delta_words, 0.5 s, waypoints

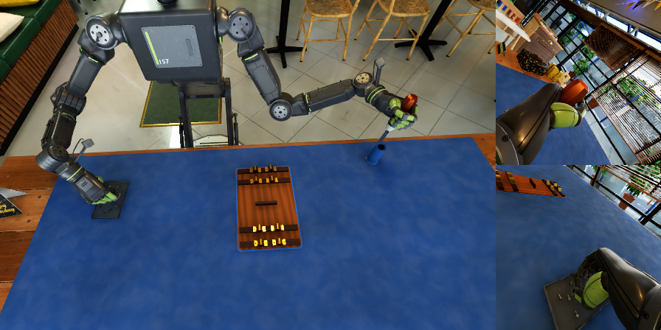R -495 797 387, 20 96 17, 65 0 -76, 0, tips 18 39 106, 20 52 108, 6 45 64, -11 43 57, -22 41 51. L 434 547 469, -25 -2 -97, -97 8 25, 0, tips 36 -65 102, 20 -37 69, 5 -36 69, -9 -32 65, -22 -30 63. Base. Camera 824, -2 85 53, 100 2 0

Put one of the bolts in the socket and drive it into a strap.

R right 94 up 39 near 18 tipaway 7 cw 20 tipright 13t501504498i501496498m500500500r500500500l500500500 L left 99 up 36 near 21 cw 5 tipright 1t499494496i501491487m499491487r500490484l500490481 B500500500
